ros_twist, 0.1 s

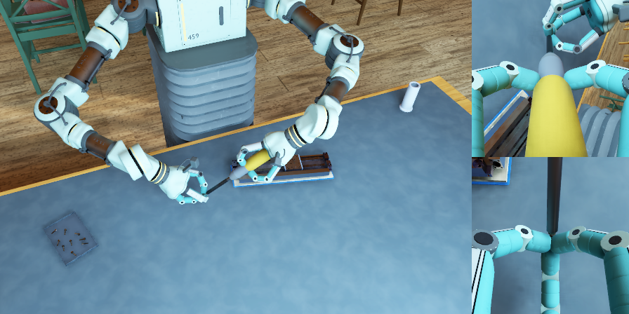R 519 -158 52, 18 68 -71, 77 -55 -33, 0, tips 0 -7 133, 5 5 133, -9 5 130. L 548 -44 158, -20 -74 -64, -13 -63 77, 24, tips 0 23 132, 17 -9 132, -16 -9 132. Base. Camera 1218 -331 986, -63 24 -73, 36 93 0

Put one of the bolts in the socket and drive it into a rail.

right_twist: {linear: {x: -0.004, y: -0.006, z: 0.005}, angular: {x: -0.43, y: 0.06, z: 0.10}}
right_gripper: {position: 0.000}
right_thumb: {thumb_x: 0.000, thumb_y: 0.000, thumb_z: 0.000}
right_index: {index_x: 0.000, index_y: 0.000, index_z: 0.000}
right_middle: {middle_x: 0.000, middle_y: 0.000, middle_z: 0.000}
left_twist: {linear: {x: -0.001, y: -0.003, z: 0.004}, angular: {x: 0.19, y: 0.69, z: 0.63}}
left_gripper: {position: 0.009}
left_thumb: {thumb_x: 0.000, thumb_y: 0.000, thumb_z: 0.000}
left_index: {index_x: 0.000, index_y: 0.000, index_z: 0.000}
left_middle: {middle_x: 0.000, middle_y: 0.000, middle_z: 0.000}
cmd_vel: {linear: {x: 0.000, y: 0.000}, angular: {z: 0.00}}
